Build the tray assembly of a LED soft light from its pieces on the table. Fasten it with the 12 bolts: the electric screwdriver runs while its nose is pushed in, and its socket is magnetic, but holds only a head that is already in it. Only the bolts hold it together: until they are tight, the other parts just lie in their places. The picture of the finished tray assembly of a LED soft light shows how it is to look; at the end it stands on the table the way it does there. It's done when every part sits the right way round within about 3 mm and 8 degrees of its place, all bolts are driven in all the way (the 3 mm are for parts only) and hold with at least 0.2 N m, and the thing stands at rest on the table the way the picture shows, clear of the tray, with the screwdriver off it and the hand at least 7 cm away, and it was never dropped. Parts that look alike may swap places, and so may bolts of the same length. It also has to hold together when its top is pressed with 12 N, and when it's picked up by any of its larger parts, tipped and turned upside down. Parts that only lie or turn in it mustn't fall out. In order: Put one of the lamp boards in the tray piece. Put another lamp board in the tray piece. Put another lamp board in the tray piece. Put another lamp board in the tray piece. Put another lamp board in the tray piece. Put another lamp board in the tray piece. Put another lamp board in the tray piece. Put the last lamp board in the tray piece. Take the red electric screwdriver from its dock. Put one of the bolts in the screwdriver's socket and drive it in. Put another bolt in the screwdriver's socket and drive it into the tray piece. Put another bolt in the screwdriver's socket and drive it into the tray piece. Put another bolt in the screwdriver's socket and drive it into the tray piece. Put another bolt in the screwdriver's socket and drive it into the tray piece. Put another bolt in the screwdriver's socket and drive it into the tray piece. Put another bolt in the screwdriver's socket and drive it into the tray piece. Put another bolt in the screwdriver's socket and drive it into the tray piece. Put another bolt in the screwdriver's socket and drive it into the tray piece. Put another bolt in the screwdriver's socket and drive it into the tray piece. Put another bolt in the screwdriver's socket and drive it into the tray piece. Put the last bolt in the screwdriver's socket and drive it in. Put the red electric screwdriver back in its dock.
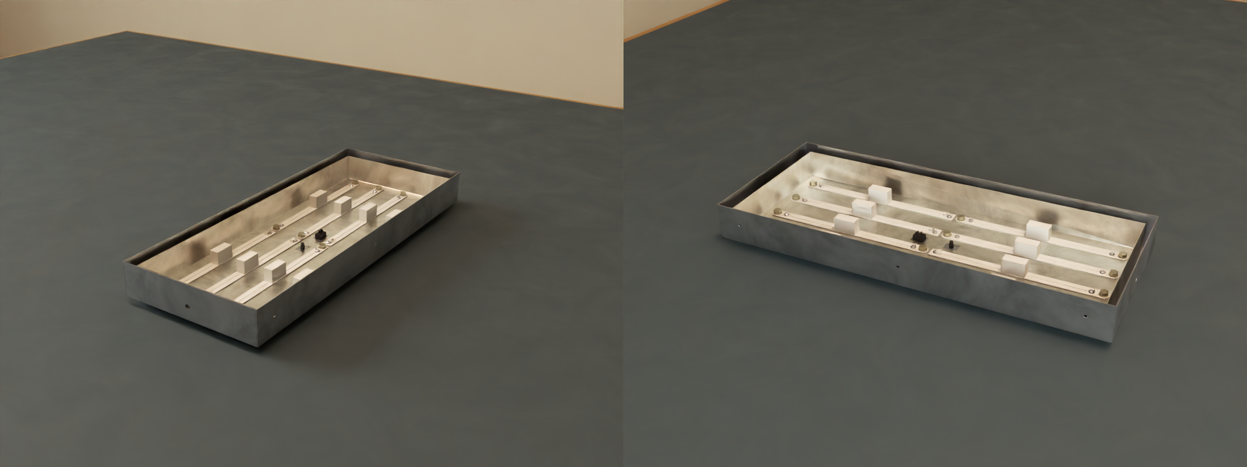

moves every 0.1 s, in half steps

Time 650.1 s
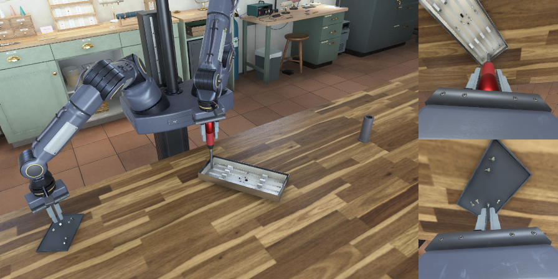C532 R367681426497600505425501433007e422575455 L492649490498600504405500469035e510530533

hold
hold
hold
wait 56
R501502503499506502500
R501506503499514502500
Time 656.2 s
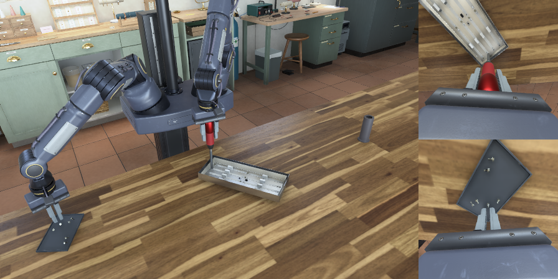C532 R367681426496600505424500435007e422575455 L492649490498600504405500469035e510529533

R501508503500516500500
R499508502500512500500
R501508503500508500500
R501508503
R502506501
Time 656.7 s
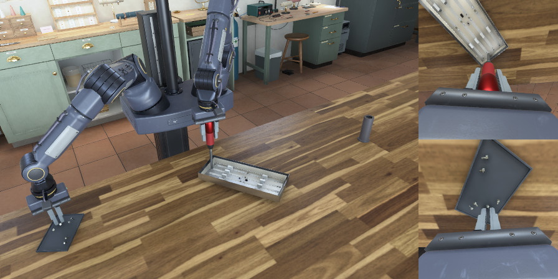C532 R367684426497600505418500442007e422578454 L492649490498600504405500469035e510529533

R502504501
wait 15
R501500503500500500493
hold
hold
hold
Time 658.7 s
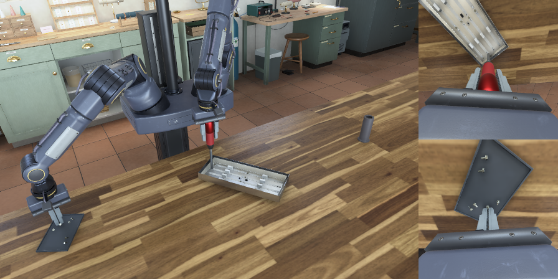C532 R367685426497600505418500442002e422578454 L492649490498600504405500469035e510529533

hold
hold
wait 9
R501496503
R501482503e507494503
R508464501498496499500
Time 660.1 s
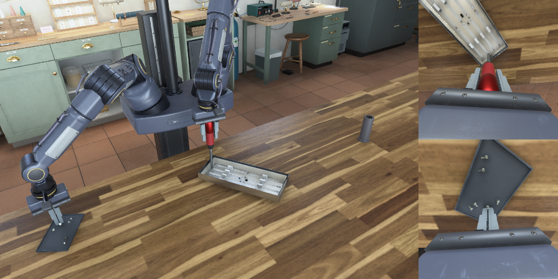C532 R367684426497600505418500442002e422578455 L492649490498600504405500469035e510530533

R540462503492488493500
R574468504484478485500
R599478506482472482500e517434526
R609484508480468481500 L501500503
R610488510480466479500 L507500503501500509500
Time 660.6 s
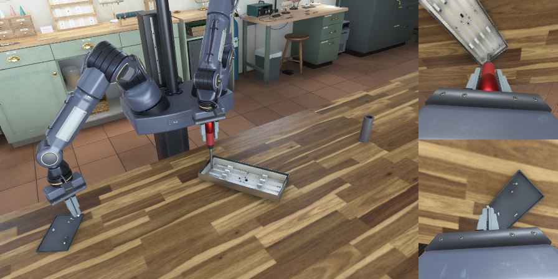C532 R386677427509599493432501427002e426562461 L492649490498600504405500469035e510530533

R609488512482466475500e491452522 L518500503500500517500
R610488510483468474500 L527502502500500526500
R611490508485468474500 L533504503500500532500
R612492511485468472500e490486509 L535506504499500534500
R616490513488468471500 L535508504497500533500
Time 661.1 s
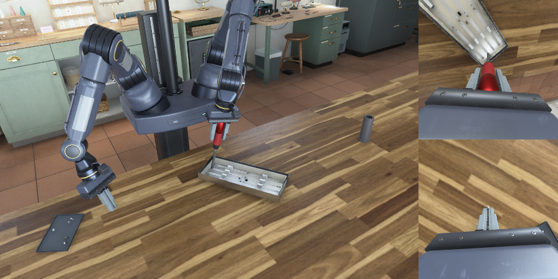C532 R416674430535592484458501409002e423553465 L500650490475597503408477469035e531533535

R615490510490468472500 L527508502498500527500
R611490508490468472500 L519504501498498521500
R609492508492468471500 L510498502497498512500
R613490509495466470500e514524486 L504490502497500507500
R613492509497468471500 L499472502
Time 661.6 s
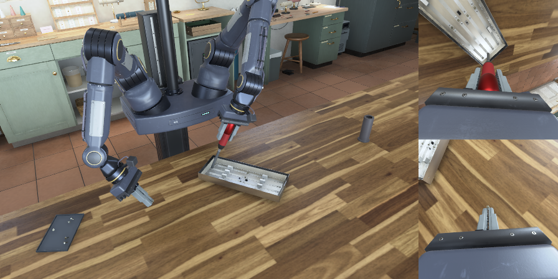C532 R446672432562578493487501401002e424555464 L505650490459591502413462469035e543538538

R613496509497468471500 L499460497501500498500
R608492510499468470500 L498448478501500492500
R602488509501470470500e526544483 L502446453501500487500
R604492510503470471500 L504454426500500483500
R604500510505470472500 L506470410499500480500
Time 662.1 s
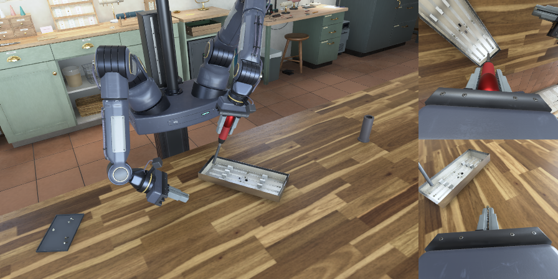C532 R476670434580559514517501401002e430566459 L506638481467594503410469469035e537534538

R603504512507470473500 L507476403500500478500
R603504512506470474500 L508476406500500478500
R599500512508472475500 L507476408499500480500
R589498510509476478500e541578495 L507476408499500480500
R564498507507482483500 L505478407499500480500e452552437
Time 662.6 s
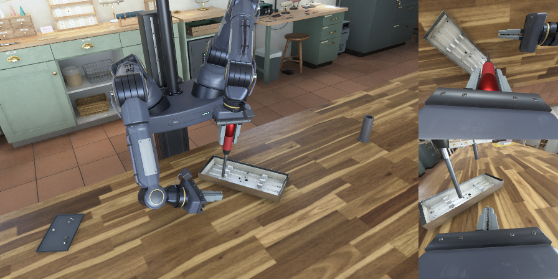C532 R502671436584537540543501410002e440586456 L508633455485599504406487468035e524541523

R545498505503488488500 L503478408499500480500
R521500502 L502486427500500485500
L501488449497500490500
R499498502500500500500 L502502475498500495500
L503512493499500497500
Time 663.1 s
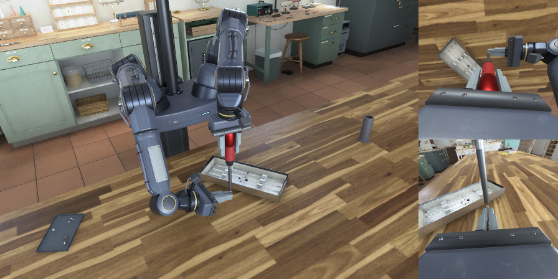C532 R508671437583532545547500412002e442592456 L508630437497600504405498468035e515555511

L504510500
hold
R500498504
hold
hold
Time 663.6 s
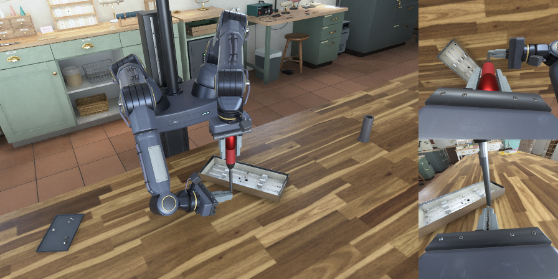C532 R508671437583532545548500412002e442592456 L509632437498600504405499468035e515556511

hold
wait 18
L500500506
L498502510502500501500
hold
L500500504
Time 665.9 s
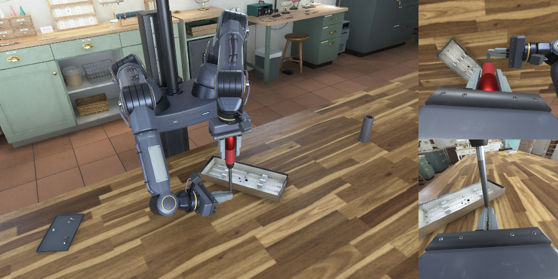C532 R508671437583532545548500412002e442592456 L508633438497600505405499468035e515555511

L501502503
L499502502500502500500
L500500500500512500500
L502500501498528499500
L503500503498548499500
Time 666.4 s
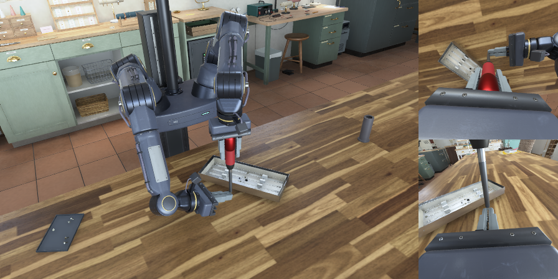C532 R508672437583532545547500412002e442592456 L508633437498600505401499483035e515556510

L503500503498566499500
L502500505500582500500
L500500504500592500500
L501500503500592500500
L499500502500592500500
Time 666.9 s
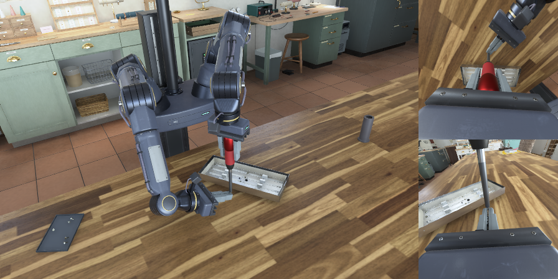C532 R508672437583532545548500412002e442592456 L509633437503600505419499558035e517556510

L500500500499590502500
L502498501499574502500
L501496503499534502500
L501496503499488502500
L500496504500454500500
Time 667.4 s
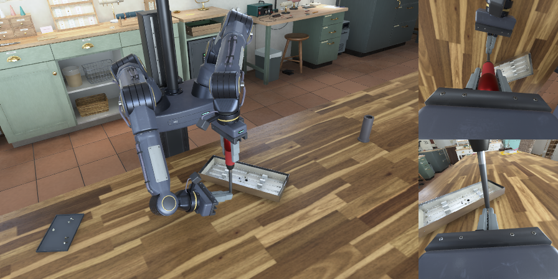C532 R508671437583532545548500412001e442592456 L509634437503600504440499580035e519556511

R499498502 L498498504500432500500
L498496504500418500500
L498496504500408500500
L498498506500410500500
L498498504500410500500
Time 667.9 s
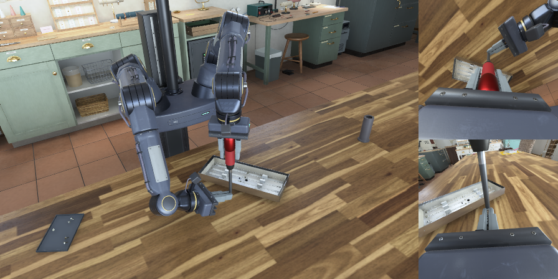C532 R508671437583532545548500412002e442592456 L509634437500600505402499522035e516556510

L498496504500412500500
L498496504500420500500
L498494504500452500500
hold
L501494503500498500500
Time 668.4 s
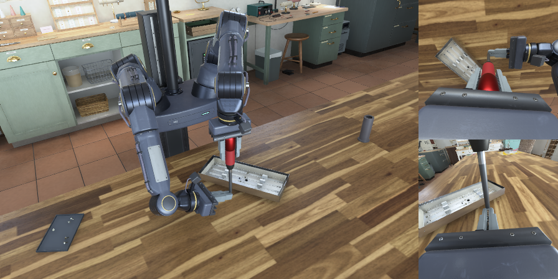C532 R508671437583532545548500412002e442592456 L508633437497600505405499468035e515556510

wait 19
L501496503
R501500503500500500514 L501498503
R501500503500500500508
hold
hold
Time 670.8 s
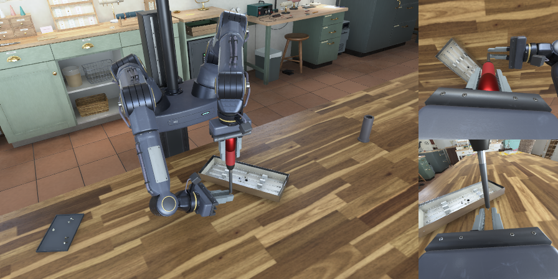C532 R508671437583532545548500412016e442592456 L508634437497600505405499468035e515556510

hold
hold
L500494504
L498482506
L495470513
